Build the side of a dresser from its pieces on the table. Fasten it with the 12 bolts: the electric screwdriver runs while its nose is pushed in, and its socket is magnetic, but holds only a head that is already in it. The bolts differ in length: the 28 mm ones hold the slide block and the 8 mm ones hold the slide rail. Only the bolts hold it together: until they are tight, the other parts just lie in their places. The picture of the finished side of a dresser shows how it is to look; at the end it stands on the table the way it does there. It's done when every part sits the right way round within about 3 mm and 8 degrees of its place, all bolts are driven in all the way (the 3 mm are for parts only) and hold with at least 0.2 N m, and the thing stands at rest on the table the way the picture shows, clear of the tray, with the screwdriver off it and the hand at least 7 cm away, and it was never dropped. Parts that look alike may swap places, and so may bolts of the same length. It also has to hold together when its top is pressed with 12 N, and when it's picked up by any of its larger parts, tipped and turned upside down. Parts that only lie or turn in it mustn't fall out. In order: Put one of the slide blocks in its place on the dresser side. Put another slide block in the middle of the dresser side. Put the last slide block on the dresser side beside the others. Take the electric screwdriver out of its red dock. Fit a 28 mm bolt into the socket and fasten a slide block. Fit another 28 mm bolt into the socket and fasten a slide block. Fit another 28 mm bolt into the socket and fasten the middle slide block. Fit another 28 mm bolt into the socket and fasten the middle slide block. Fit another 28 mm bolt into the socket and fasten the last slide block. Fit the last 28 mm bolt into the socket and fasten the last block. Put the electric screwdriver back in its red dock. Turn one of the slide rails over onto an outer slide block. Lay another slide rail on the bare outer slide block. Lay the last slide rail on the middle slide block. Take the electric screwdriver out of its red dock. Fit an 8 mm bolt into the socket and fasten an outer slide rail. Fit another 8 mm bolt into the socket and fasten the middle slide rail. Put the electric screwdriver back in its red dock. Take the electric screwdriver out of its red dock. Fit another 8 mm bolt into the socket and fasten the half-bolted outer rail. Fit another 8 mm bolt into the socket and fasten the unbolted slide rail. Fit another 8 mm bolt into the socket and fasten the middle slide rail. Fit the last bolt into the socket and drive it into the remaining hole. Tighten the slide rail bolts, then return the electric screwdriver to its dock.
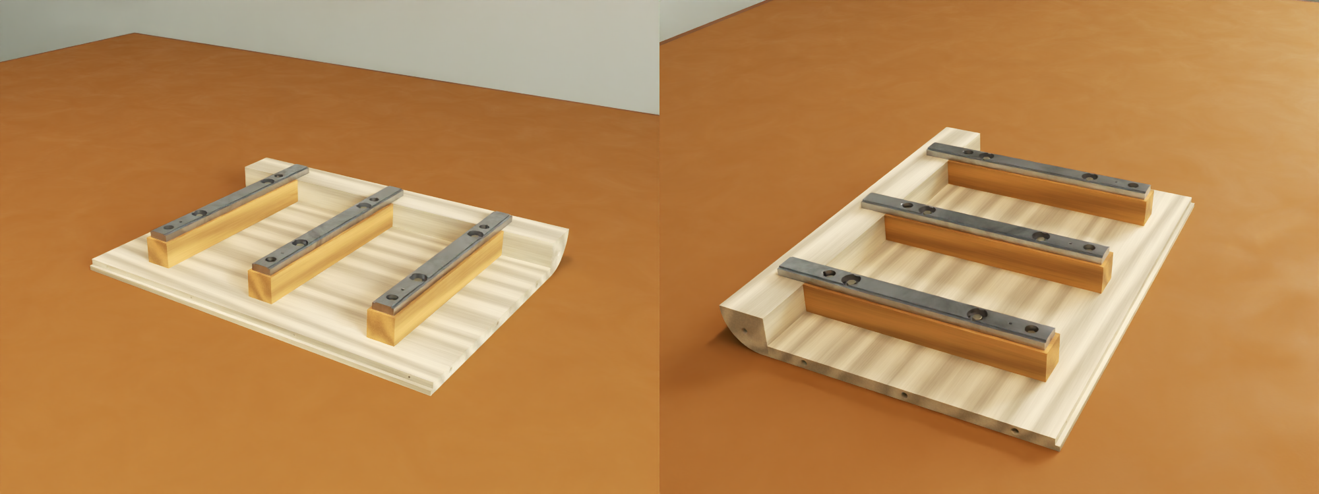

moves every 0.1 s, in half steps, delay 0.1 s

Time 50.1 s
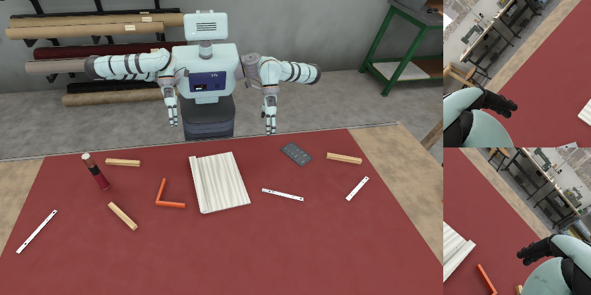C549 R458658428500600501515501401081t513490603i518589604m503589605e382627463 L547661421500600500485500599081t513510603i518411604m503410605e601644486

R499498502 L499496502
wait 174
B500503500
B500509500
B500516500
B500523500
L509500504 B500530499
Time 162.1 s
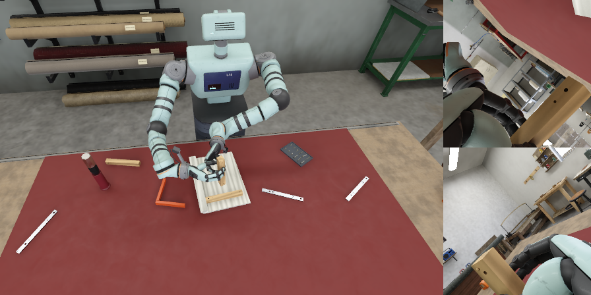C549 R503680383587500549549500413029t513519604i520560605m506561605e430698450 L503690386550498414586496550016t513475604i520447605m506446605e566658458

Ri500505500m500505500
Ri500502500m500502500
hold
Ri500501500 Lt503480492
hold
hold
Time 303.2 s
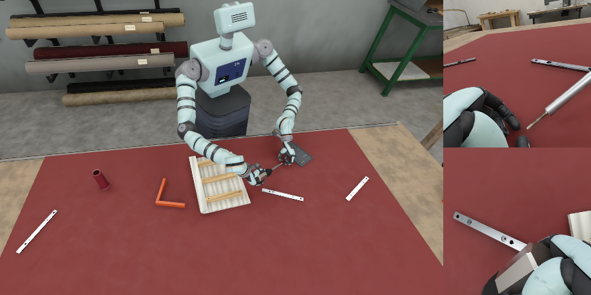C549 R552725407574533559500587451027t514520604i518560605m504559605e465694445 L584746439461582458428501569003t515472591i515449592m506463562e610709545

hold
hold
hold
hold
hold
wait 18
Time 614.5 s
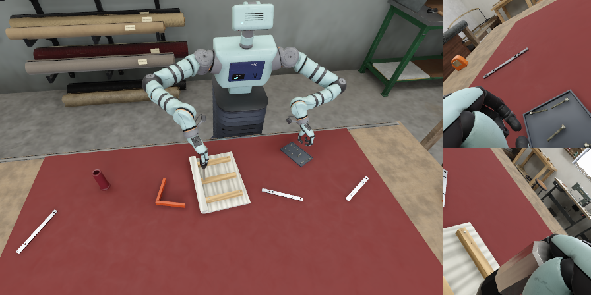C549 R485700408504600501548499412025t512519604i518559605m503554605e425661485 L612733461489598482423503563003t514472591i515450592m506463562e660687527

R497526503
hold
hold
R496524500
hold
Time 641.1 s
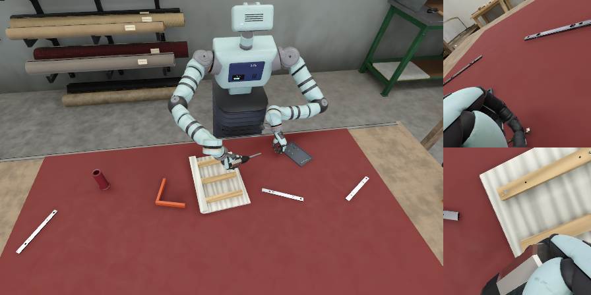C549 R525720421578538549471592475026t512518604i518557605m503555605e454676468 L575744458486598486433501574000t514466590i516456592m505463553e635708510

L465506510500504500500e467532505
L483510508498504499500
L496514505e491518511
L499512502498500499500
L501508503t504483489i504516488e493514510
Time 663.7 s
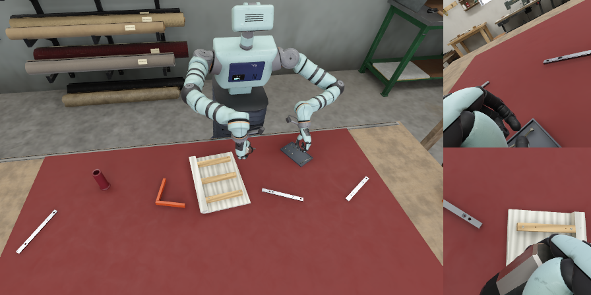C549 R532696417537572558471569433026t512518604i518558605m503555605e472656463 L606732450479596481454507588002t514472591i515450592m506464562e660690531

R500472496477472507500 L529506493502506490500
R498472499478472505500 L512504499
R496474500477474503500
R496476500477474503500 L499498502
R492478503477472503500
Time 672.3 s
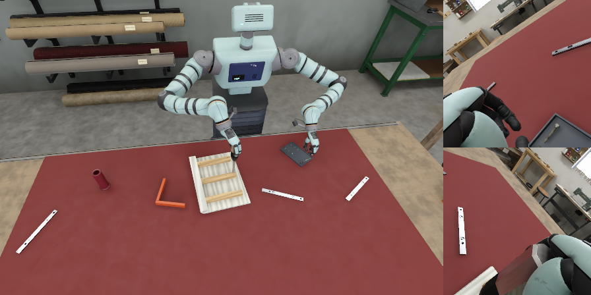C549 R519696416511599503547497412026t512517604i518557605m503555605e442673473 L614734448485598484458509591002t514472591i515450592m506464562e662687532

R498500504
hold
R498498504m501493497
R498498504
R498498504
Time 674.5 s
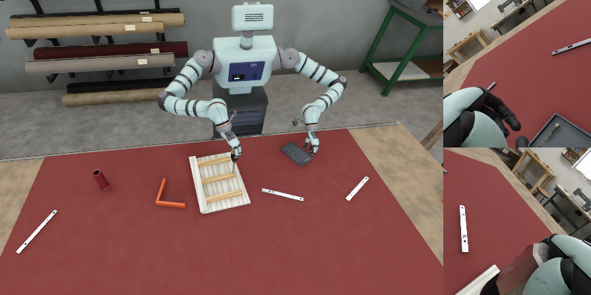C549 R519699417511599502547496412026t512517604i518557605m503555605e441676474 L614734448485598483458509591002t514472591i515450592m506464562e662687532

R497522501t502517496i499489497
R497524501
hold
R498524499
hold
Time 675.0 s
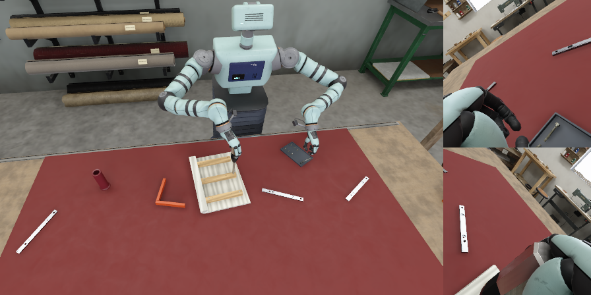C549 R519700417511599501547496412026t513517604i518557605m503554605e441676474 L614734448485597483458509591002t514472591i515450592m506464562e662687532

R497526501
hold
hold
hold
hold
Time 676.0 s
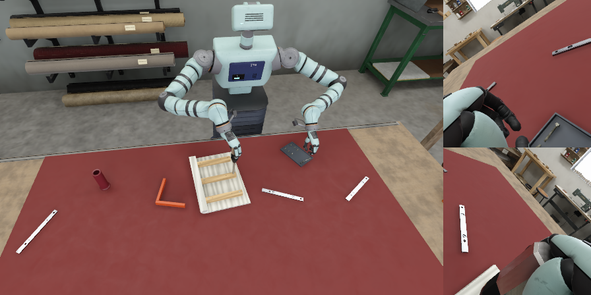C549 R520700417511599501547496412026t513517604i518557605m503554605e441676474 L614734448485597483458509591002t514472591i515450592m506464562e662687532

hold
R497526501
hold
hold
hold
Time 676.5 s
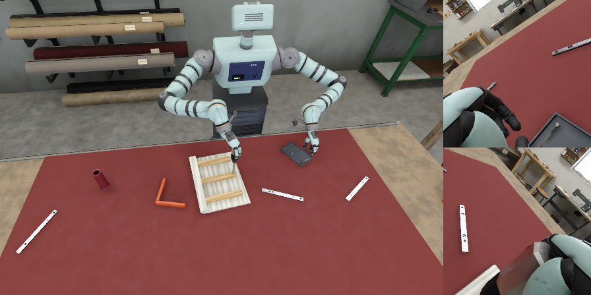C549 R520700417511599501547496412026t513517604i518557605m503554605e441676474 L614734448485597483458509591002t514472591i515450592m506464562e662687532

R496526500
hold
R497526501
hold
hold
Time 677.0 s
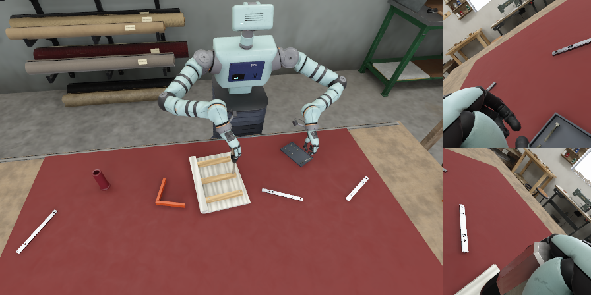C549 R519701417511599501547496412026t513517604i518557605m503554605e441677474 L614734448485597483458509591002t514472591i515450592m506464562e662687532

hold
hold
hold
hold
hold
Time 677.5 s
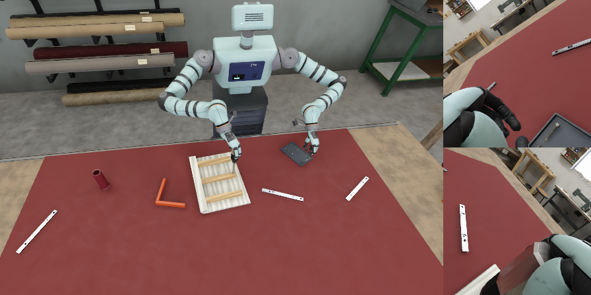C549 R519701417511599501547496412026t513517604i518557605m503554605e441677474 L614734448485597483458509591002t514472591i515450592m506464562e662687532

hold
Re492488503
R497524501
hold
hold
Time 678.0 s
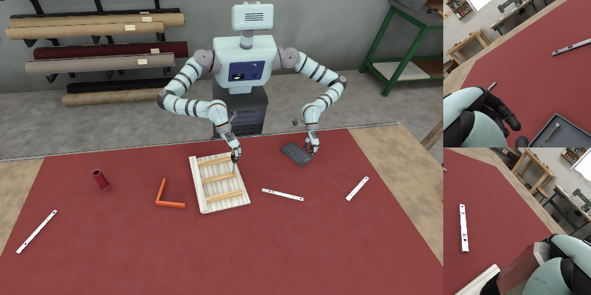C549 R520701417511599501547496412026t513517604i518557605m503554605e440674474 L614733448485597483458509591002t514472591i515450592m506464562e662687532

R497526501
hold
hold
hold
hold
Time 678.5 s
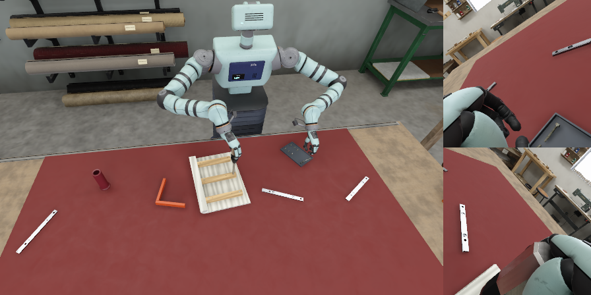C549 R520701417511599501547496412026t513517604i518557605m503554605e440674474 L614734448485597483458509591002t514472591i515450592m506464562e662687532

R496526500t505517497
hold
hold
hold
hold
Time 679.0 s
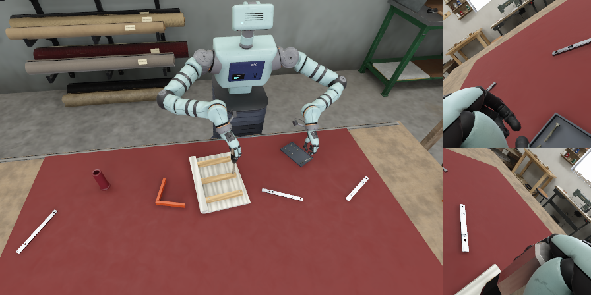C549 R519701417511599501548495412026t510517604i518556605m503555605e440674474 L614734448485597483458509591002t514472591i515450592m506464562e662687532

R497528501
hold
hold
hold
hold
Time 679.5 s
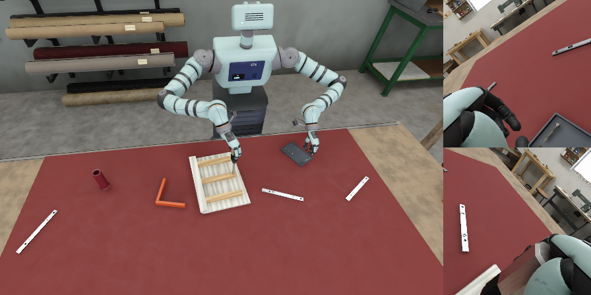C549 R520701417511599501547495412026t510517604i518556605m503555605e440674474 L614734448485597483458509591002t514472591i515450592m506464562e662687532

hold
Re499506502
hold
hold
hold
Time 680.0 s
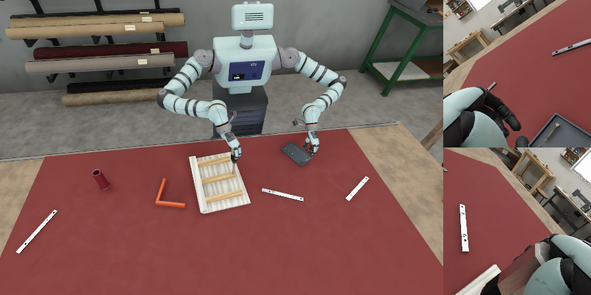C549 R520701417511599501547495412026t510517604i518556605m503555605e440673474 L614733448485597483458509591002t514472591i515450592m506464562e662687532

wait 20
Rt504518496i499489497
R497524501t504523494i499485496m501492497
R497518503t504524493i499485495
R496510505502500501500
R495502506498500499500
R488500517492500494500
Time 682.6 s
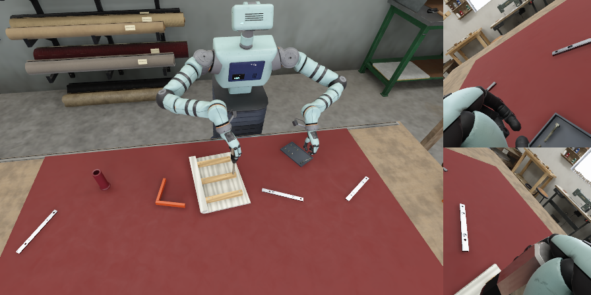C549 R519701417511599501547496412026t511517604i518557605m503555605e440673474 L614734448485598484458509591002t514472591i515450592m506464562e662687532

R483500528484500491500
R479506537479500488500
R477512542476500485500
R476516544474500484500
R475516541473500486500
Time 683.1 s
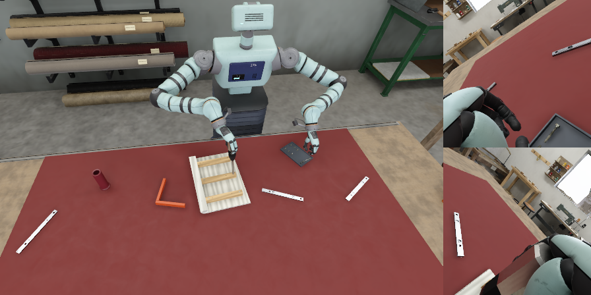C549 R516701423520597485546477414026t509518604i519557605m503555605e429677482 L614733448485597483459509591002t514472591i515450592m506464562e662687532

R476514538475500487500
R481510533479500488500
R489494524484500491500
R497476512
R507460503502506501500
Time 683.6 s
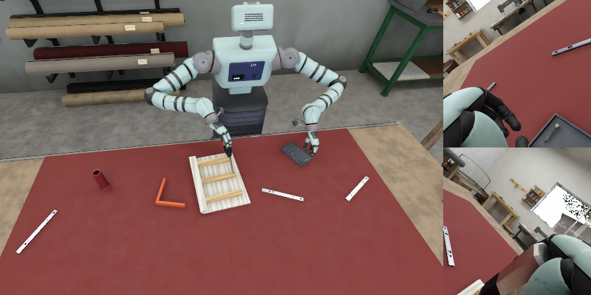C549 R511702432531588464542453422026t511517604i519557605m503555605e419684495 L614734448485598484459509591002t514472591i515450592m506464562e662687532

R517452497509512504500
R526456490516516507500
R533464484522520510500
R537472482522524510500
R540478479523526508500
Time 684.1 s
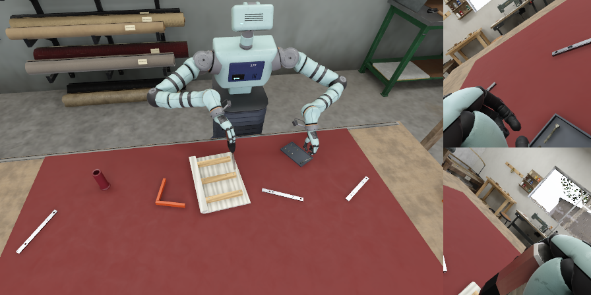C549 R516693429523593471534464413026t511517604i518557605m503555605e428678484 L614734448485598484458509591002t514472591i515450592m506464562e662687532

R539482478524526506500
R532486477524526506500
R528490477524526504500
R529492476524526504500
R527492475523526502500
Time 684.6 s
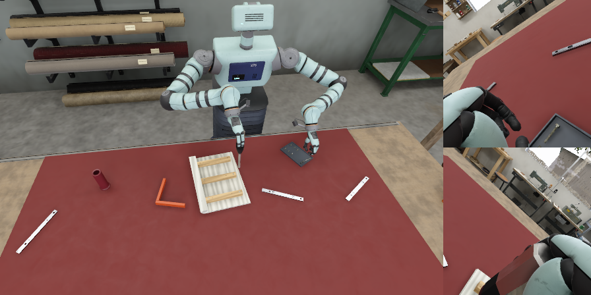C549 R525690423512599490512488401026t512517604i518557605m503555605e447671470 L614734448485598484458509591002t514472591i515450592m506464562e662687532

R525494474524526500500t502524494
R521498472524528500500
R519500471522526499500
R519500473521526496500t502523493
R515502476522526495500
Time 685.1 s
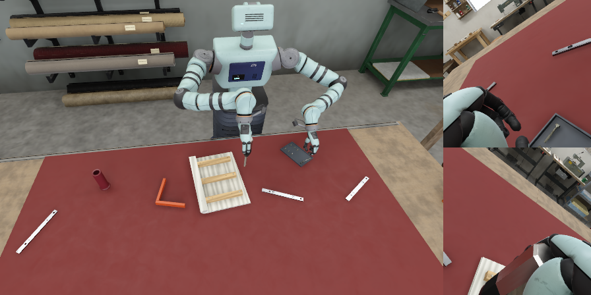C549 R532690415511599511487512402026t511518604i518557605m503555605e464663464 L614734448485598484458509591002t514472591i515450592m506464562e662687532

R510504478523526493500
R507508479523526493500
R505510478521526492500
R505508478522526490500
R504510482520526489500
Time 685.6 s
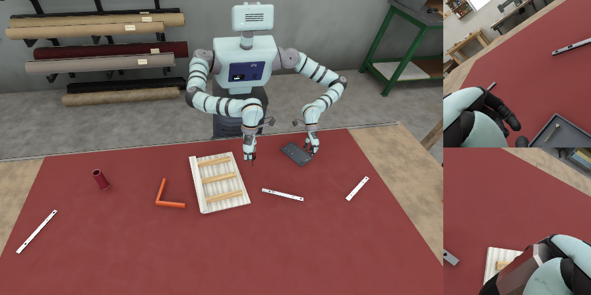C549 R536693409522593529465535413026t511518604i518557605m503555605e477660463 L614734448485598484458509591002t514472591i515450592m506464562e662687532

R505512485520526489500
R501514487519526487500
R500516489519526487500t502523493
R500516491518528484500
R498518495518528484500
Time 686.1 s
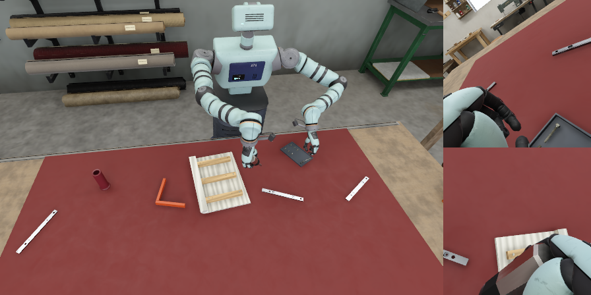C549 R538698404541582540451557434026t511518604i519557605m503555605e488660464 L614734448485598484458509591002t514472591i515450592m506464562e662687532

R496520498516526483500
R499522502516526483500m501491496
R497524503515526481500
R499526506515526481500
R495532506514526480500
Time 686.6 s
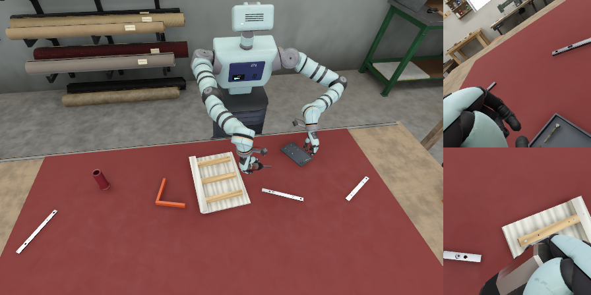C549 R540704402564566539448574458026t511518604i519557605m504555605e493662465 L614734448485598484458509591002t514472591i515450592m506464562e662687532

R495538511512526479500
R494542513512526479500
R497544512512524479500
R498538510507518484500
R499526508503512488500
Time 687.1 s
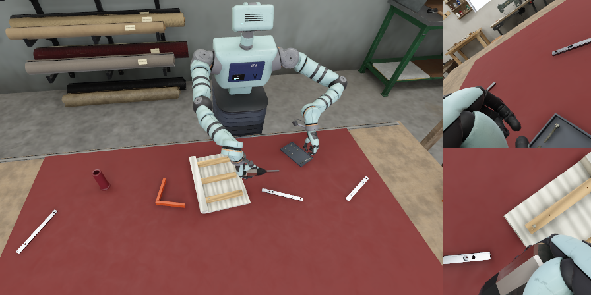C549 R541716403583548528456588480026t511518604i519557605m504555605e482674464 L614734448485598484459509591002t514472591i515450592m506464562e662687532

R499512508501506492500
hold
hold
R498494504500500500500
hold
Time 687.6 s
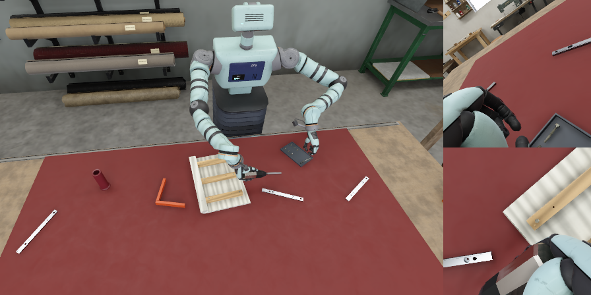C549 R541720404587543524460590484026t511518604i519557605m504555605e479679465 L614734448485598484458509591002t514472591i515450592m506464562e662687532

hold
hold
hold
hold
hold
hold
hold
hold
hold
hold
hold
hold
hold
hold
hold
hold
hold
hold
hold
hold
hold
hold
hold
hold
hold
hold
hold
hold
hold
hold
hold
hold
hold
hold
hold
hold
Rm500491496
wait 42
Rm501491497
hold
hold
hold
hold
hold
hold
hold
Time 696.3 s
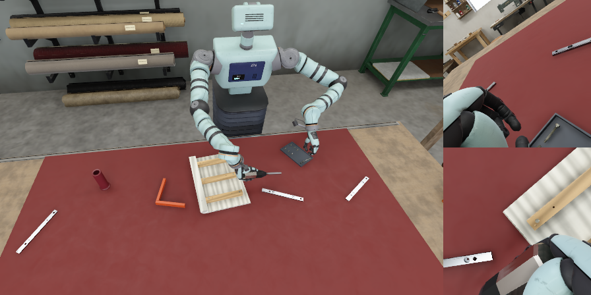C549 R541720403587543524460590484026t511518604i519557605m503555605e479679465 L614734448485598484458509591002t514472591i515450592m506464562e662687532

hold
hold
Ri499484495
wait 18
Rm500490496
hold
hold
hold
Rt503523493
hold
hold
hold
hold
hold
Ri498484495
hold
hold
hold
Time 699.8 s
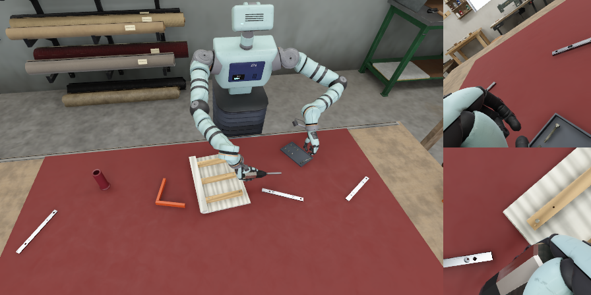C549 R541720403587543524460590484026t511518604i519558605m503555605e479679465 L614734448485598484458509591002t514472591i515450592m506464562e662687532

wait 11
Lt500502500i499498500
L496502500t500505500i499495500
L493508497
L487518490500502500500
L482528485500504500500
L481532485
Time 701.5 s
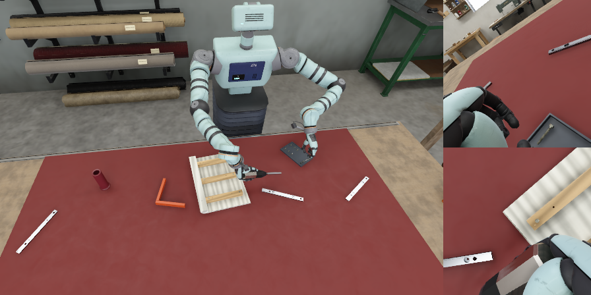C549 R541720403587543524460590484026t511518604i519558605m503555605e479679465 L613738446485598484459509591009t514476591i514445592m506464562e661689531

L481530485500502500500
L483526488498502499500
L488522492498502499500
L493516497
L498510499
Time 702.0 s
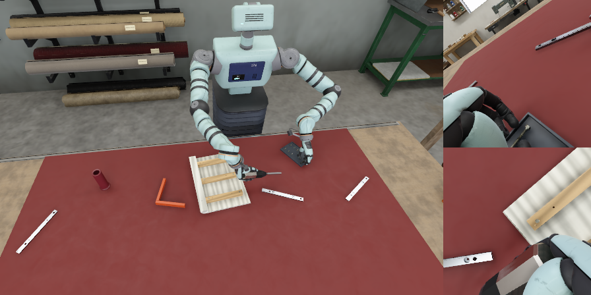C549 R541720403587543524460590484026t511518604i519558605m503555605e479679465 L609746442485598484461509592010t514477591i514445592m506464562e656696528

L499506502
L500508504
hold
Lt500498500i500501501
R499496502 Li500502500
Lt501490497i502509497m500500498
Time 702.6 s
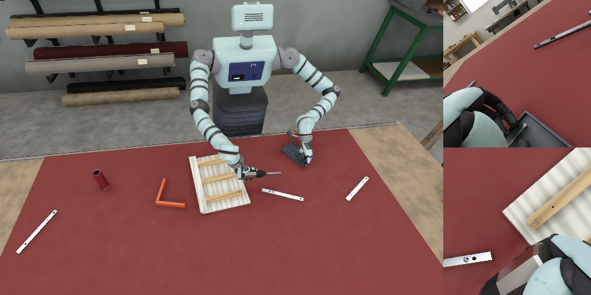C549 R541720404587543524460590484026t511518604i519558605m503555605e479679465 L609747442485597484461510592009t514476590i515445591m506464562e655697528

Lt502484493i503515493m500500497
Lt502483491i503515492
Lt501487494i501511495m500500497
Li501508497m500500497
Lt501491497i501507498
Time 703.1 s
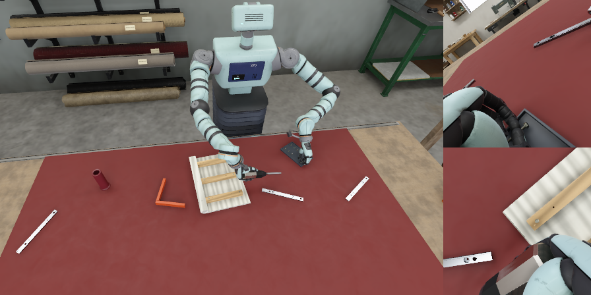C549 R541720403587543524460590484026t511518604i519558605m503555605e479679465 L609748442485598484461509592000t516465586i517455586m506464559e655698528

Lt501493497i501507498m500500497
Lt501495498i501505499
Rt502522493 Lt500497500i500503501m500499499
L499502502t500500501i500500502
L499500502t500501501m500500502
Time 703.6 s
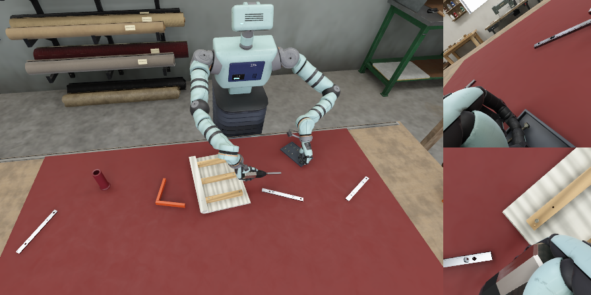C549 R541720404587543524460590484026t511518604i519558605m503555605e479679465 L609747442485597484461509592000t515464588i516455588m506463555e655698528

Lt500499500
L499500502i500501501m500500502
L499496502t500497499i500502501
hold
Lt500496498i500503499
